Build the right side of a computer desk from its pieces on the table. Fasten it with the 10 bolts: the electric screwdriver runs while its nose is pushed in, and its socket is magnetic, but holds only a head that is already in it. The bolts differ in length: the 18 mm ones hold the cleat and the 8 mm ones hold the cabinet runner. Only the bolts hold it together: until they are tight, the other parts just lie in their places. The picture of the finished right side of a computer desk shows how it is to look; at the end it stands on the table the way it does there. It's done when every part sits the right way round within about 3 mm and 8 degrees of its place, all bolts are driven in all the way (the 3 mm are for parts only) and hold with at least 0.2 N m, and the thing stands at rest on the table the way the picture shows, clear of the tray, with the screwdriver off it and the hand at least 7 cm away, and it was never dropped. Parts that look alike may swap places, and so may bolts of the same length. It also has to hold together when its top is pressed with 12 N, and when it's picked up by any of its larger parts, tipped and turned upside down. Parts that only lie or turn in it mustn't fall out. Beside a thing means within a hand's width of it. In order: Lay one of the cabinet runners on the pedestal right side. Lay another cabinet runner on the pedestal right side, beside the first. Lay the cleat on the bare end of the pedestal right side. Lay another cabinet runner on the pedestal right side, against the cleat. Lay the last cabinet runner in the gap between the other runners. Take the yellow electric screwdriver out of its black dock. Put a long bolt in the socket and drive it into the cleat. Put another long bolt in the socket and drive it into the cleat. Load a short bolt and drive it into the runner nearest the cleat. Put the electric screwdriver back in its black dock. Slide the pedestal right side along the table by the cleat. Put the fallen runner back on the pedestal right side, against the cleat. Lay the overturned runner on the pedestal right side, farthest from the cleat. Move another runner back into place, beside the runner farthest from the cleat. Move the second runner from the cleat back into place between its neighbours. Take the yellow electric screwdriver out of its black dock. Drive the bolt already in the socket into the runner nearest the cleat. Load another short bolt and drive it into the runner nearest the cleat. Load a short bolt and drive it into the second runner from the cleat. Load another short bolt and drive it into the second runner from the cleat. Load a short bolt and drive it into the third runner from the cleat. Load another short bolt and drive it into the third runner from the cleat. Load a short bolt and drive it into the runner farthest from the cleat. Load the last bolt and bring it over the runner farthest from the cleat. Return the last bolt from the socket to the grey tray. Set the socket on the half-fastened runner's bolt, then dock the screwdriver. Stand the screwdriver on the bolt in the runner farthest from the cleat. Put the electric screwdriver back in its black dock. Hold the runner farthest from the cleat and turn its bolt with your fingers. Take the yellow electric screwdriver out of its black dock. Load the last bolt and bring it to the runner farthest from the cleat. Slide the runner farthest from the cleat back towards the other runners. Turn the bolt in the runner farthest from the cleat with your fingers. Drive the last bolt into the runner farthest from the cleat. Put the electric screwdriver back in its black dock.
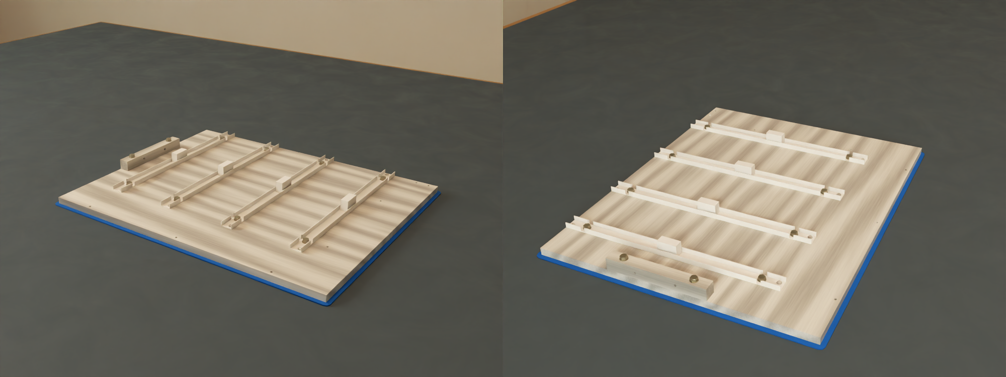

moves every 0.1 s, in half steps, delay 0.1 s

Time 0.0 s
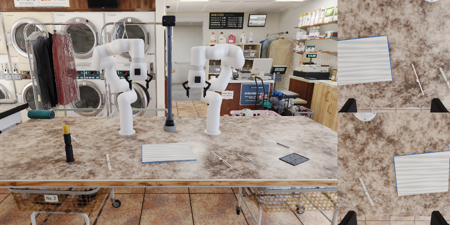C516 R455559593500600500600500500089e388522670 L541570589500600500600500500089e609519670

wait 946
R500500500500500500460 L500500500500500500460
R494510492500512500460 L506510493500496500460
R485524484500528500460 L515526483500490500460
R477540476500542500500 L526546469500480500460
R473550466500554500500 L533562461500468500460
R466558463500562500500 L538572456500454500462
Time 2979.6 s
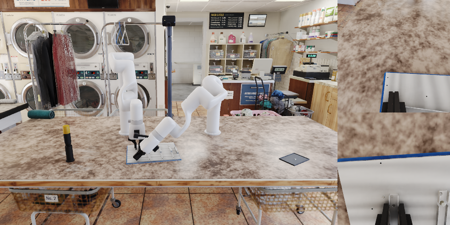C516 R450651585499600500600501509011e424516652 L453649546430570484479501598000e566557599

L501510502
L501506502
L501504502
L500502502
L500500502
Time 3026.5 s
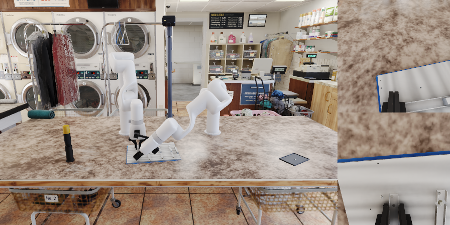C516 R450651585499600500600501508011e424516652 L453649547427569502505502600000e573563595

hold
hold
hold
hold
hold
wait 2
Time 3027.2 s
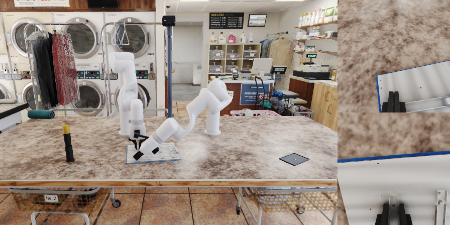C516 R450651585499600500600501508011e424516652 L453649547427569502505502600000e573563595

hold
hold
hold
hold
hold
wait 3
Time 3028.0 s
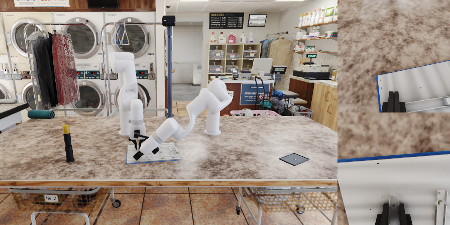C516 R450651585499600500600501508011e424516652 L453649547427569502505502600000e573563595

hold
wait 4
R506500501
hold
R504500501
R502500500500498498500
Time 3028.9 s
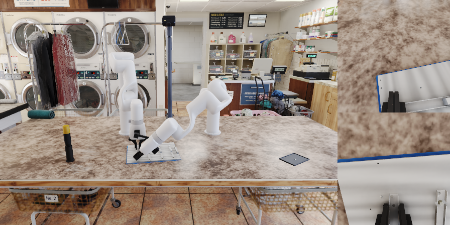C516 R450651585499600500600501508011e424516652 L453649547427569502505502600000e573563595

hold
R500500500
hold
R498500500500498500500
hold
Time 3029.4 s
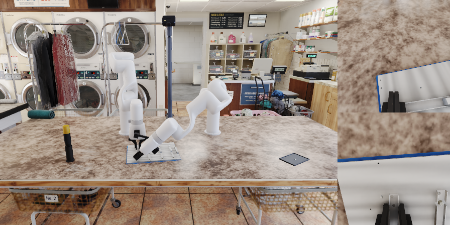C516 R450651585499600500600501508011e424516652 L453649547427569502505502600000e573563595

R496500499500498500500
hold
R496500499500498500500
R496500499
R494500499500498500500
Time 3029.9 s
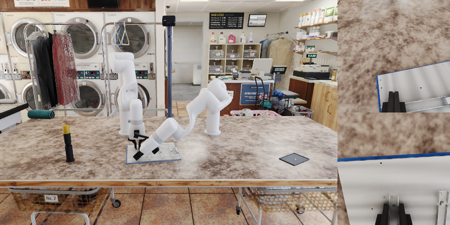C516 R450651585500600501599500510011e424516652 L453649547427569502505502600000e573563595

hold
R494500499
hold
R492500498500498500500
hold
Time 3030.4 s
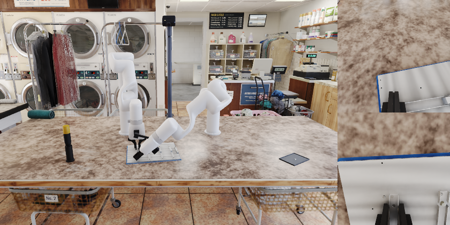C516 R449651585500600500599500511011e423516652 L453649547427569502505502600000e573563595

R492500498
R492500498500498502500
R490500498
R490500498
hold
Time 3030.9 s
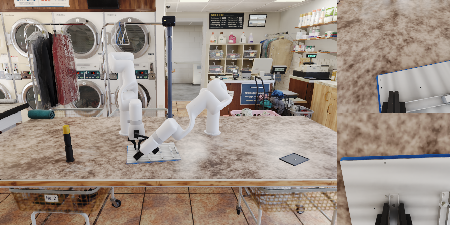C516 R449651585500600500599500512011e423516652 L453649547427569502505502600000e573563595

R490500498500498502500
hold
R490500498
R490500498
R488500497
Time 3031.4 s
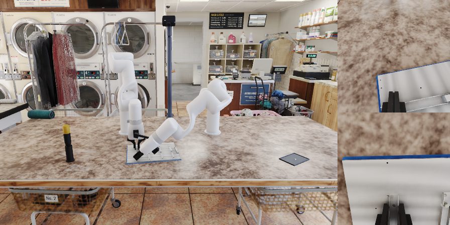C516 R448651585500600500599500513011e423516652 L453649547427569502505502600000e573563595

hold
hold
hold
hold
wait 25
R490500498
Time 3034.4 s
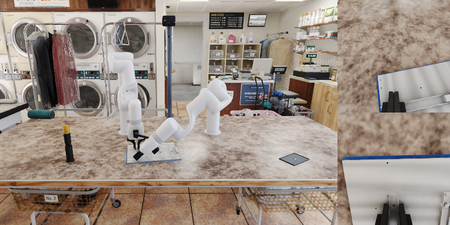C516 R448651585500600500599500513011e423516652 L453649547427569502505502600000e573563595

R492502498
hold
R494500499
R496502499500502502500
hold
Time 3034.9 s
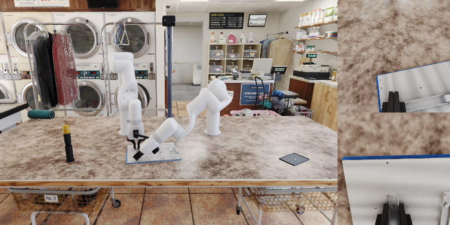C516 R448651585500600500599500513011e423516652 L453649547427569502505502600000e573563595

R498500500
hold
R500500500500502500500
R502500500
R502500500500504500500
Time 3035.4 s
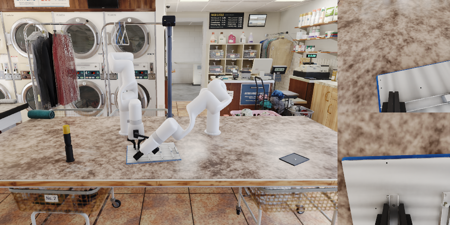C516 R448651585500600500599500512011e423516652 L453649547427569502505502600000e573563595

R504500499
hold
R504500499
R504500499500502500500
R504500499
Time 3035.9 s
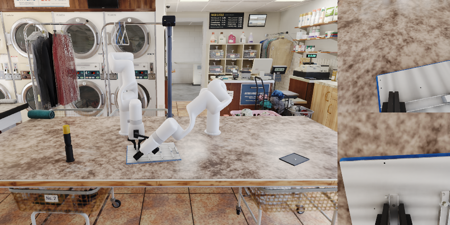C516 R449651585500600500599500511011e423516652 L453649547427569502505502600000e573563595

R504500499500502500500
R506500500
hold
R506500500500502500500
R508500500
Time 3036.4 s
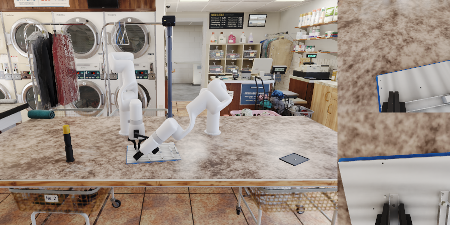C516 R449651585499600500599501510011e423516652 L453649547427569502505502600000e573563595

hold
R510500501500504498500
hold
R512500501
hold
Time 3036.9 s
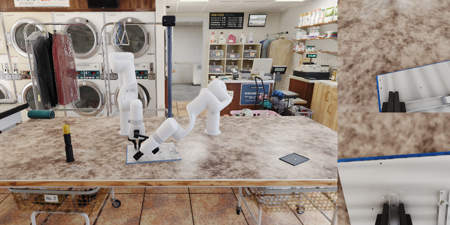C516 R449651585499600500600501509011e423516652 L453649547427569502505502600000e573563595

hold
hold
hold
hold
hold
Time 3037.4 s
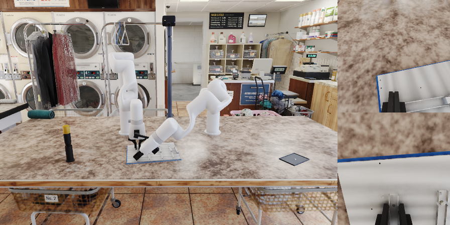C516 R450651585499600500600501508011e424516652 L453649547427569502505502600000e573563595

hold
hold
hold
hold
hold
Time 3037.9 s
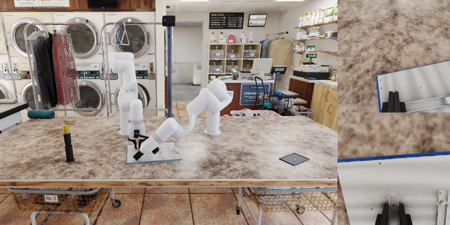C516 R450651585499600500600501508011e424516652 L453649547427569502505502600000e573563595

hold
hold
hold
hold
hold
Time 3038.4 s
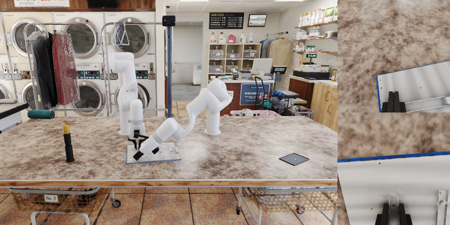C516 R450651585499600500600501508011e424516652 L453649547427569502505502600000e573563595

hold
hold
hold
hold
hold
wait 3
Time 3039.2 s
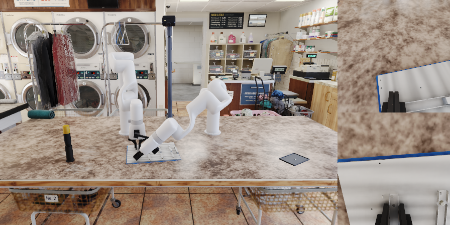C516 R450651585499600500600501508011e424516652 L453649547427569502505502600000e573563595

hold
hold
hold
hold
R504500501500500498500
R496500499500496498500 L515558512504498493500
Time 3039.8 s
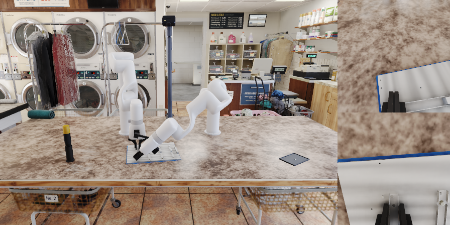C516 R450651585499600500600501508011e424516652 L453649547427569502505502600000e573563595

R490500499500494498500
R484500498500494500500 L516558510506496493500
R484500498500496500500
L515558512506496491500
R494500499
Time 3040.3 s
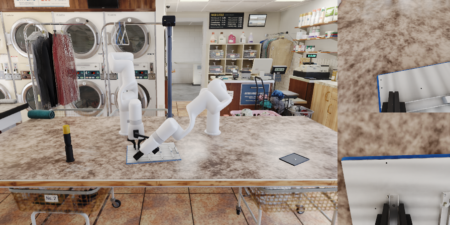C516 R448651585501600500599499513011e423516652 L453649547427568500503503600000e573563595

R500500500501504504500
R508500500501506502500 L515558512506498493500
R516500502500508500500 L516560510506496493500
R516500502500506500500 L515560512506494491500
hold
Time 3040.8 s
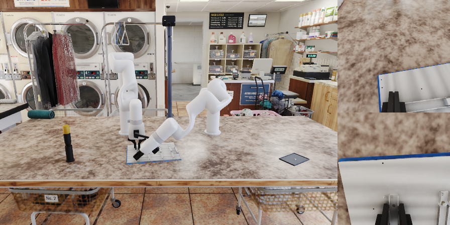C516 R449651585499600500600501509011e423516652 L453649547427568499501503600000e573563595

R504500501 L515558512506496491500
R496500499500496498500
R488500499500494498500
R482500498500494500500 L515558512506498493500
R484500498500496500500 L515558512506496493500
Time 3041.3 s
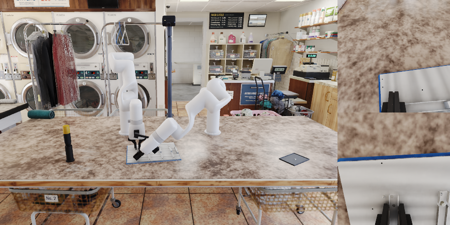C516 R449651585500600500599500511011e423516652 L453649547427569496497503600000e572561596

hold
R494500499 L515558512506496491500
R500500500500504502500
R508500500500508502500
R516500502501508502500 L515558512506496491500
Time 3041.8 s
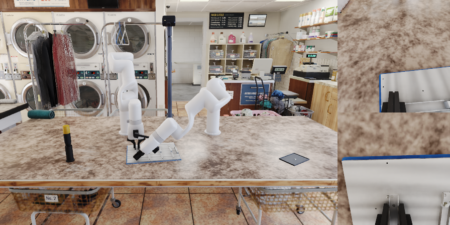C516 R448651585500600500599500512011e423516652 L453649547427568494495503600000e571561596

R516500502502506500500
L515558512506496493500
R502500500
R494500499500496500500 L515558512508498492500
R486500499500492500500 L515558512508496492500
